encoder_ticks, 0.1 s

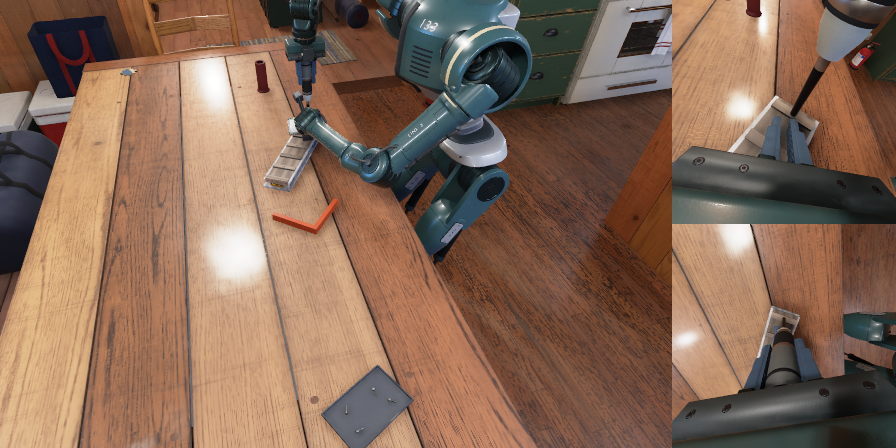R joints 112 70 -115 130 -87 83 148, 339 -273 198, 0 0 -100, -100 -1 0, 30. L joints 43 -3 -75 74 -108 46 -41, 355 -247 42, -11 -78 -61, -99 14 1, 10. Torso joints 390. Base. Camera 585 992 822, -18 -70 -69, -97 26 0
3326,2848,743,3530,1058,2989,3729,30,2536,2016,1200,2891,821,2572,1580,10,390,0,0,2048

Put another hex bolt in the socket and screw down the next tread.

3338,2851,755,3531,1074,3006,3727,0,2536,2016,1198,2888,820,2574,1580,10,390,0,0,2048
